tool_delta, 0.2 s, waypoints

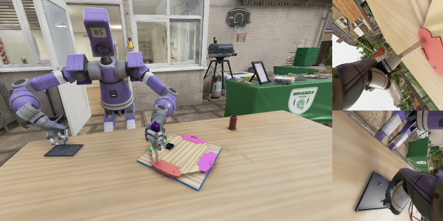R -558 435 666, 41 72 -56, 52 32 79, 0, tips 18 39 106, 19 49 107, 6 44 66, -10 42 59. L -11 311 467, 60 8 -80, 80 -3 59, 0, tips 35 -63 102, 20 -36 70, 6 -35 69, -9 -32 63. Base. Camera 464, -1 36 93, 100 3 0

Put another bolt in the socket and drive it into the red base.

R500500500500500500501t501503499i501498499m500500501r500499500 L506499499500500500500t499498499i501492486m499489488r499488491 B500500500
